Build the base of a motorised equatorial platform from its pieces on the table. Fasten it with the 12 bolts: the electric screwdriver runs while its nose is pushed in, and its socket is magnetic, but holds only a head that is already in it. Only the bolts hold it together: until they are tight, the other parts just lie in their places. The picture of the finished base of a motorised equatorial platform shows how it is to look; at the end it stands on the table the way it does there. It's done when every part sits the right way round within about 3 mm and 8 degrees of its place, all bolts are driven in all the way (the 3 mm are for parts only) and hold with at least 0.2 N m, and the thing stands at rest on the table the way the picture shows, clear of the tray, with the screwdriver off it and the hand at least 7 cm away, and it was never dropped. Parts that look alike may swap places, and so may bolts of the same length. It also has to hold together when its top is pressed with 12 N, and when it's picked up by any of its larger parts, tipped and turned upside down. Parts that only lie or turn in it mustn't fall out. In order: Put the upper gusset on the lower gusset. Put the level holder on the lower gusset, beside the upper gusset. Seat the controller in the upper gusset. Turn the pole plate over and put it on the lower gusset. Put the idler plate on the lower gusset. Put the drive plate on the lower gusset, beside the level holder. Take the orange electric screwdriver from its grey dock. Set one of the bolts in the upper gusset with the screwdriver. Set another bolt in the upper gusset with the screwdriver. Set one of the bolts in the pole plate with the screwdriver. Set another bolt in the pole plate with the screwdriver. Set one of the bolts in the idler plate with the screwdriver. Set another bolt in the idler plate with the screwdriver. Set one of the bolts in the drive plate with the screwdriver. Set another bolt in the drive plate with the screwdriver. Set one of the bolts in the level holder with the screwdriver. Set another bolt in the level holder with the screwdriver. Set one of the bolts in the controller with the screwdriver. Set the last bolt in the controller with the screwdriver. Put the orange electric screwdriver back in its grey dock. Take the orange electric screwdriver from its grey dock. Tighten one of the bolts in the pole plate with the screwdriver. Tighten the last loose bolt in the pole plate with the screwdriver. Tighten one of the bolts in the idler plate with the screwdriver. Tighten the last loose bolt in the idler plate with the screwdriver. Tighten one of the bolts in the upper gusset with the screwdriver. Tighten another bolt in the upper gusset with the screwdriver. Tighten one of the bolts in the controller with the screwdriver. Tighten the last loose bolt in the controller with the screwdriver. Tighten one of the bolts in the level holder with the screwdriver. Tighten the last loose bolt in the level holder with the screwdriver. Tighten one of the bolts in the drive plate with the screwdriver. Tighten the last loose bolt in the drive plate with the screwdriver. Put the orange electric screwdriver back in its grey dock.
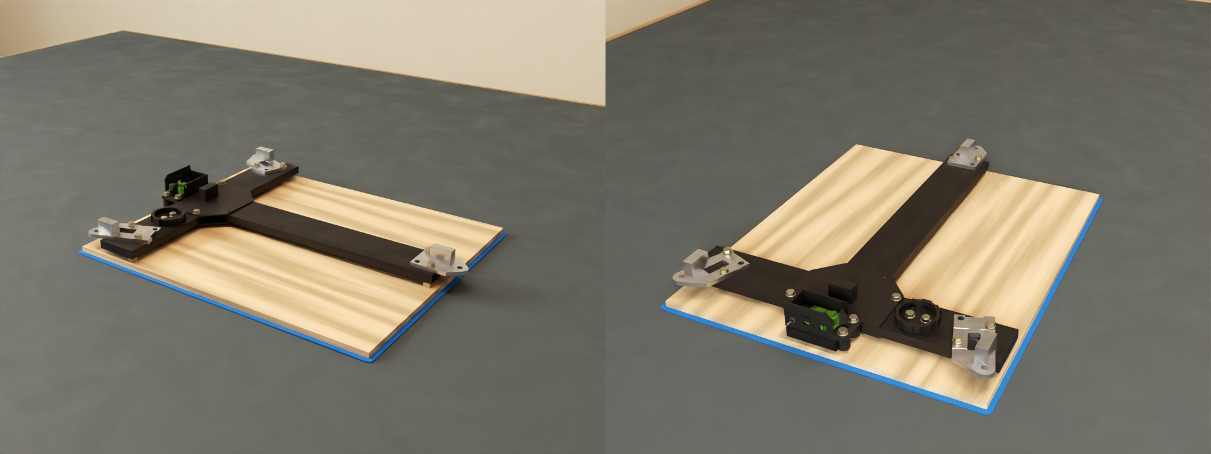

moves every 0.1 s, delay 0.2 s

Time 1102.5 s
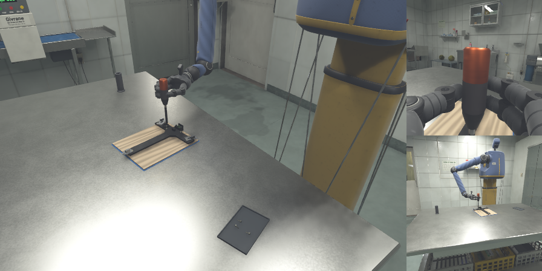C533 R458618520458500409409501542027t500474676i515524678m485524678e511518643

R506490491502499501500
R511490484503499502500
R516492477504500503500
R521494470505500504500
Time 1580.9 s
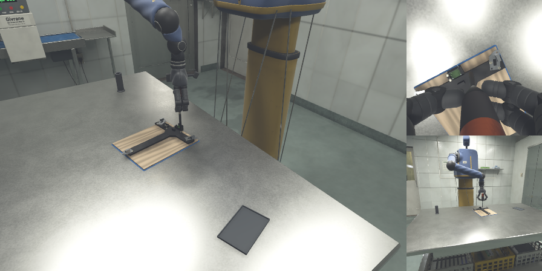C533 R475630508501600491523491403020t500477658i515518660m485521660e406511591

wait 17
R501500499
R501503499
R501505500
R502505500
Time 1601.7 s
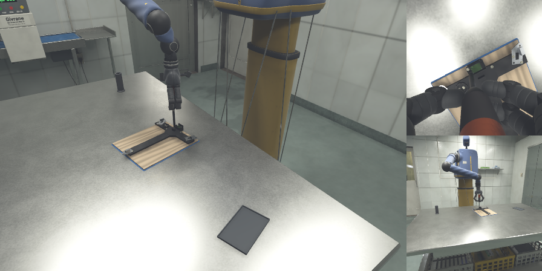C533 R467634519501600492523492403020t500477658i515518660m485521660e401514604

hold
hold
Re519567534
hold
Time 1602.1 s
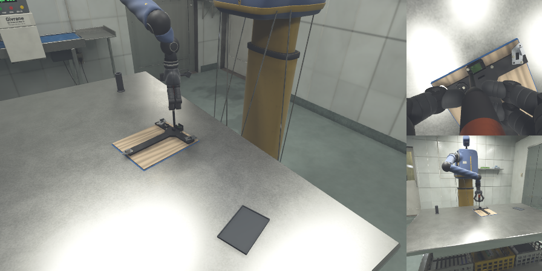C533 R467634519501600492523492403020t500477658i515518660m485521660e401514604

R500505502500501500500
hold
R502505499
hold
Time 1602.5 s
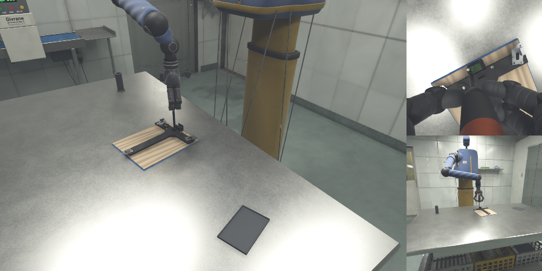C533 R467634519501600492523492403020t500477658i515518660m485521660e406530611

R502505500
hold
hold
hold
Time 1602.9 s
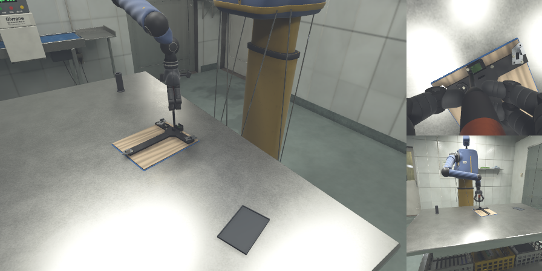C533 R467634518501600492523492403020t500477658i515518660m485521660e406530611

hold
hold
Re506517509
hold
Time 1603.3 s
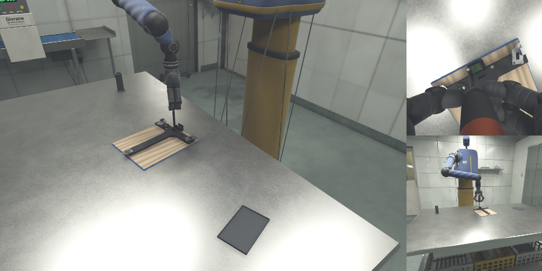C533 R467634519501600492523492403020t500477658i515518660m485521660e406530611

hold
R502503500
R502499500e496493499
R502495500e493485497
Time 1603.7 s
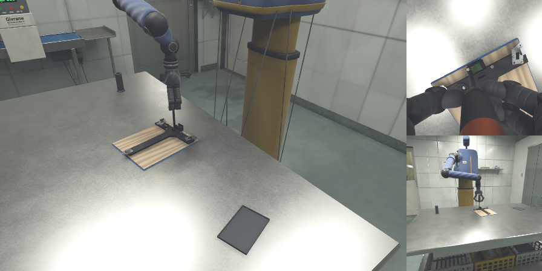C533 R467634519501600492523492403020t500477658i515518660m485521660e407534613

R502490499e493483496
R502490500e493483496
R503491501e493484497
R504494503e494486498
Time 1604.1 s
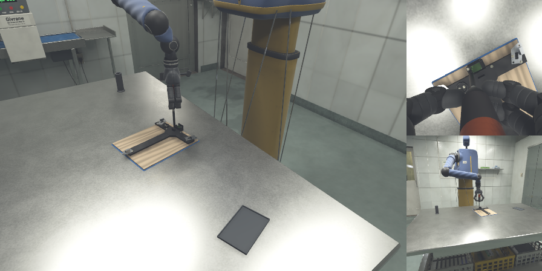C533 R468632519501600492523492403020t500477658i515518660m485521660e405529611

R506495505e495488500
R507496506500500499500e495489500
R507498505e495489500
R504498503
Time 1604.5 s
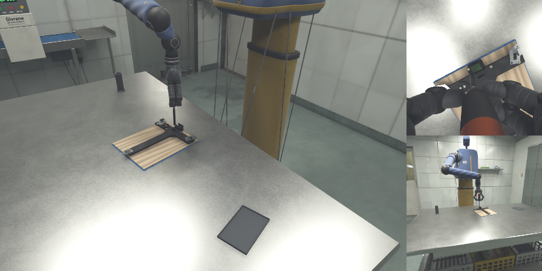C533 R468630520500600491523491403020t500478658i515518660m485521660e403522609

Re498495501
hold
hold
hold
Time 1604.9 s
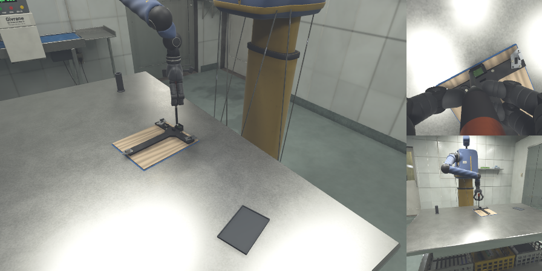C533 R470630521502600491523491403020t500478658i515518660m485521660e402519608

hold
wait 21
R501501500500499500500
R501504500
R501505500
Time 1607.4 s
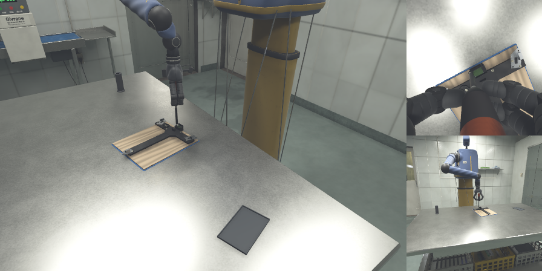C533 R470630521502600491523491403020t500478658i515518660m485521660e402519608

R501504500
R501505500
R501505500
hold
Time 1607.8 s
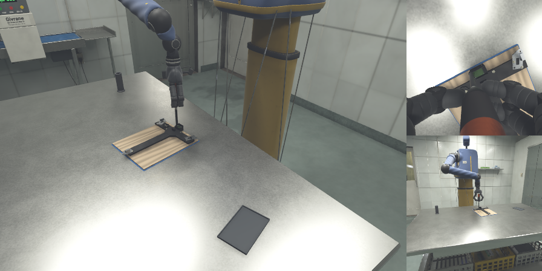C533 R470632521502600492523491403020t500478658i515518660m485521660e402520608

R501503500
R501504500
R502504500
R502505500500500500500
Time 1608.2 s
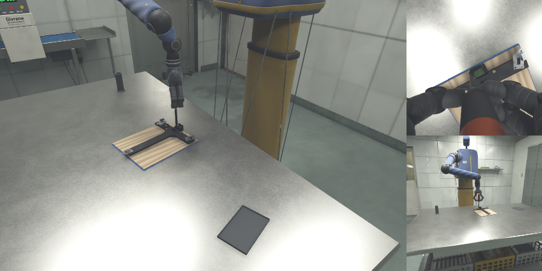C533 R470633521502600492524491403020t500477658i515518660m485521660e402521608

hold
hold
R501504500
hold
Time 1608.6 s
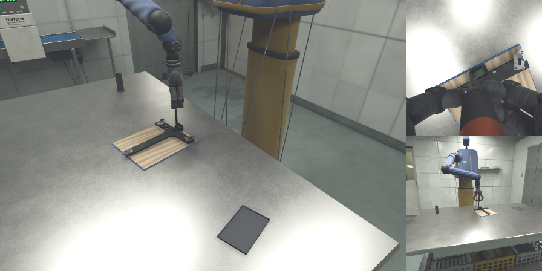C533 R470633521502600492524492403020t500477658i515518660m485521660e402521608

R501505500
hold
hold
hold
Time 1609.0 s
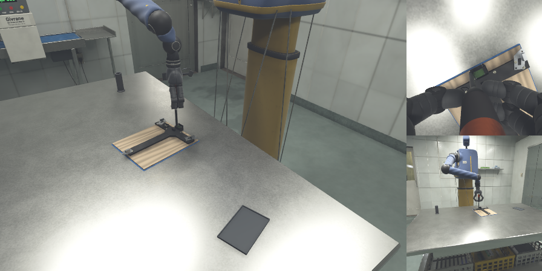C533 R470634521502600492524492403020t500477658i515518660m485521660e403521608

hold
R501505500
hold
hold
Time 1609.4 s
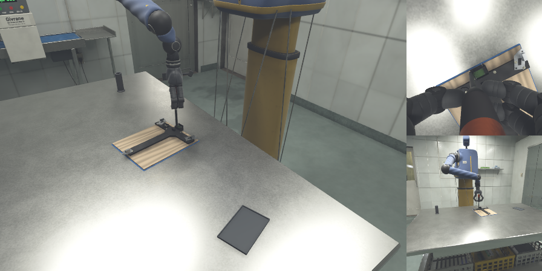C533 R470634521502600492524492403020t500477658i515518660m485521660e403521608

hold
hold
hold
Re519557529
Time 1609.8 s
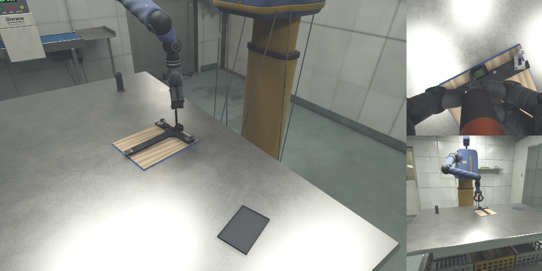C533 R470634521502600492524492403020t500477658i515518660m485521660e403521608

hold
R501505502
hold
hold
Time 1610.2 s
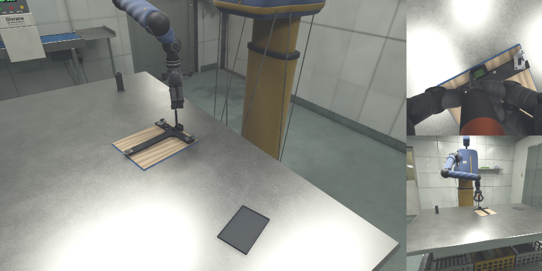C533 R470634521502600492523492403020t500477658i515518660m485521660e407533614

hold
R501505500
hold
hold
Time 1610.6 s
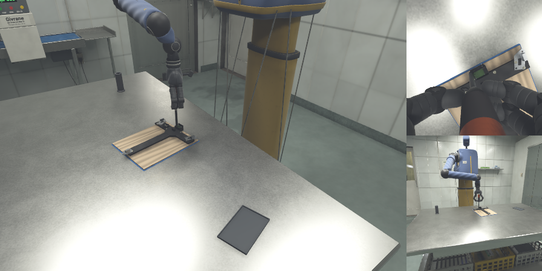C533 R470634521502600492524492403020t500477658i515518660m485521660e407535614

hold
hold
hold
Re506514508
hold
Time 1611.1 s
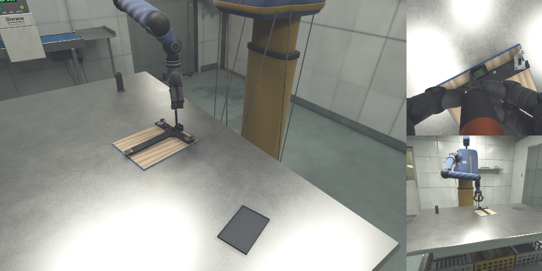C533 R470634521502600492524492403020t500477658i515518660m485521660e407535614

hold
hold
hold
hold
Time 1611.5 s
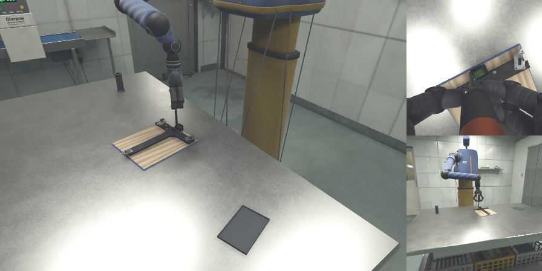C533 R470634521502600492524492403020t500477658i515518660m485521660e409538616

hold
hold
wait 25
R501501500e497495500
R501497500e494488498
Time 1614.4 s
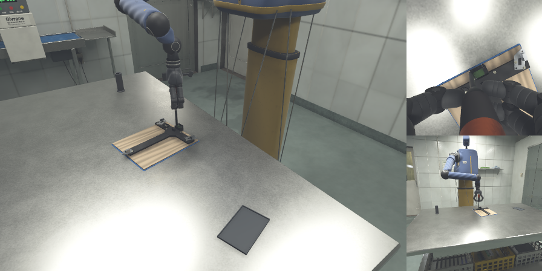C533 R470634521502600492524492403020t500477658i515518660m485521660e409538616

R501493500e492485497
R501490501e492483496
R501489500e492483496
R499488500e492480496
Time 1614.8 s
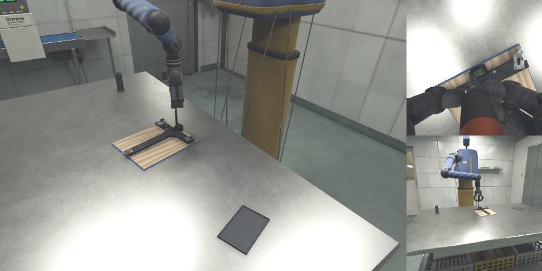C533 R470633521502600492524492403020t500477658i515518660m485521660e406532613

R495490501e490475496
R488490500e487470497
R482493499e486469500
R479496499e487470501
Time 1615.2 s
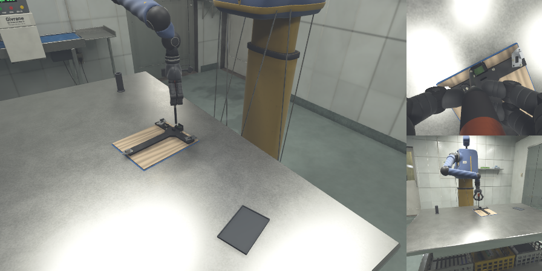C533 R468629521501600492524491403020t500477658i515518660m485521660e403524612

R481500499e491476501
R488504499
R494504499
R499503500
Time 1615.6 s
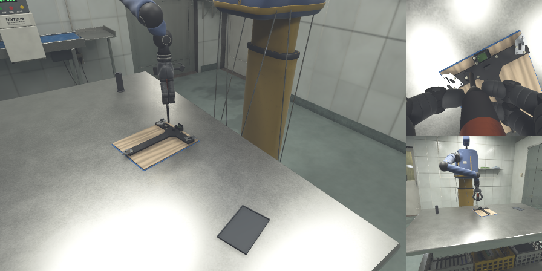C533 R459629521502600492524492403020t500477658i515518660m485521660e397512611

hold
hold
hold
hold
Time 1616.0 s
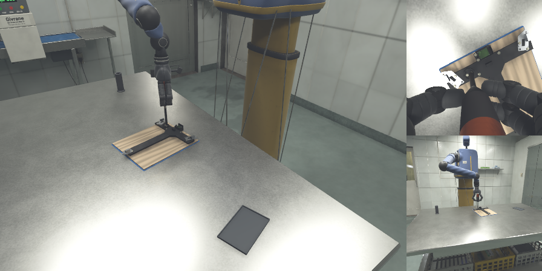C533 R458630521502600492524491403020t500477658i515518660m485521660e398512612

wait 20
R501500499
R501503499501501500500
R501504499
R501505499
R501505500
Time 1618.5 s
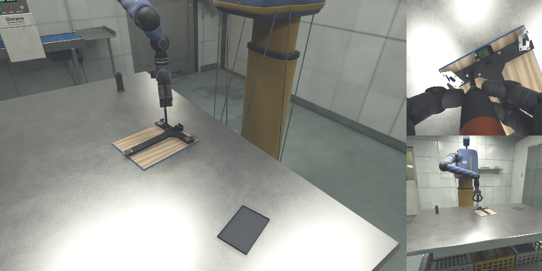C533 R458632521502600492523492403020t500477658i515518660m485521660e398513611

R502505500
R502504500
R501503501
R501504501
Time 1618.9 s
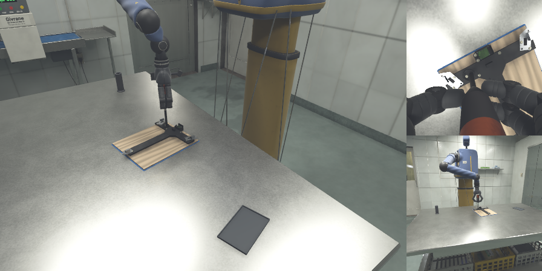C533 R458633520502600492523492403020t500477658i515518660m485521660e399514611

R501504501
R501504501
R501504501
R502505501
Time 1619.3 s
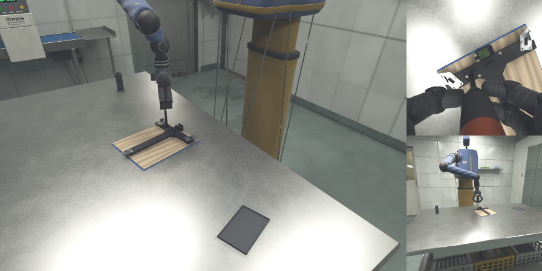C533 R458634520502600492523492403020t500477658i515518660m485521660e399515611

hold
hold
R501505501
hold
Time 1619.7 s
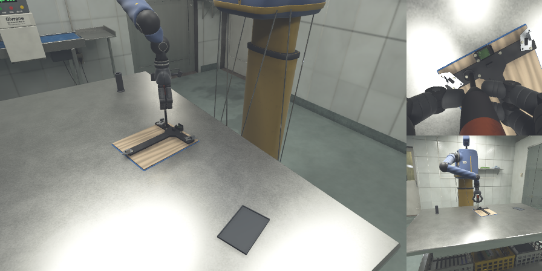C533 R458634520502600492523492403020t500477658i515518660m485521660e399515611

R501505501
hold
hold
R501506501
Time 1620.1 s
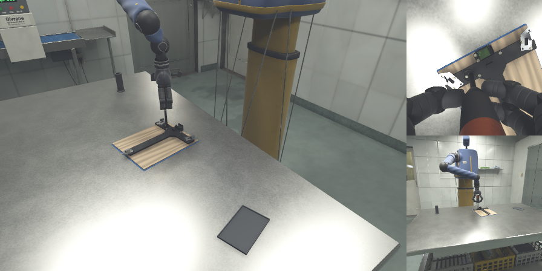C533 R458634520502600492523492403020t500477658i515518660m485521660e399515611

hold
R502505501
hold
hold
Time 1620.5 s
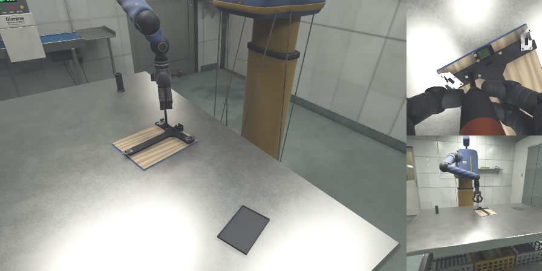C533 R458634520502600492523492403020t500477658i515518660m485521660e399515611

hold
hold
Re520565532
R501505501
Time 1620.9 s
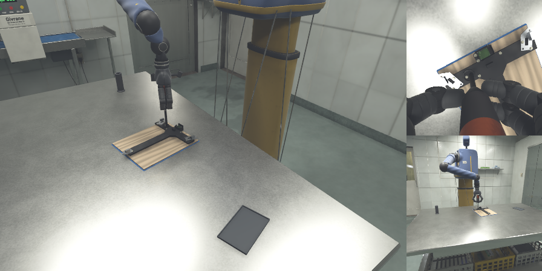C533 R458634520502600493523492403020t500477658i515518660m485521660e399515611

hold
hold
R502506500
hold
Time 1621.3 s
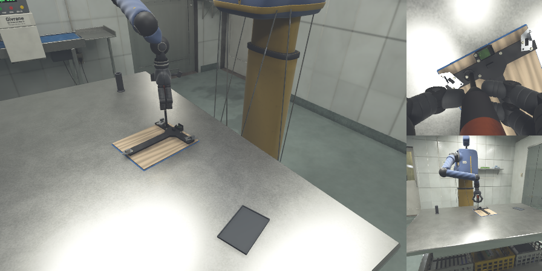C533 R458634520502600492523492403020t500477658i515518660m485521660e404531618

hold
hold
hold
hold
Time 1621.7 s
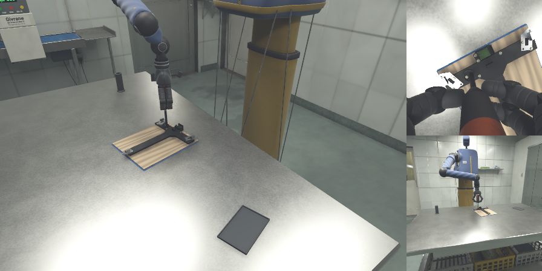C533 R458634520502600492523492403020t500477658i515518660m485521660e404531618

hold
hold
Re506516509
hold
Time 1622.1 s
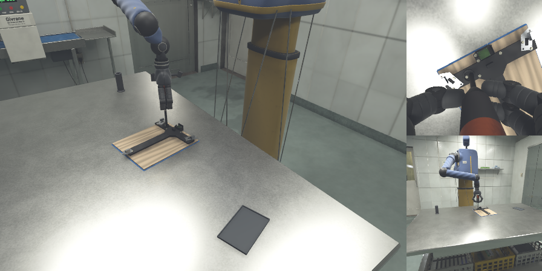C533 R458634520502600492523492403020t500477658i515518660m485521660e404531618

R501504501
R501501500e497494500
R501496500e494487498
R501491500e493484497
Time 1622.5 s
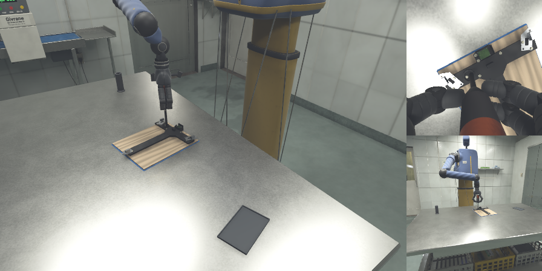C533 R458634520502600492523492403020t500477658i515518660m485521660e405534619

R501490500e493484497
R500490501e493484498
R500492503e493485500
R499496504e493486502
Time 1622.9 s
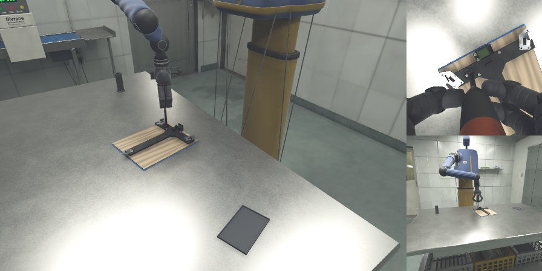C533 R458631520502600492523492403020t500477658i515518660m485521660e402526617

R498497505e493487503
R497497504499499500500e493487503
R498498502e495489502
R500498501500500500500
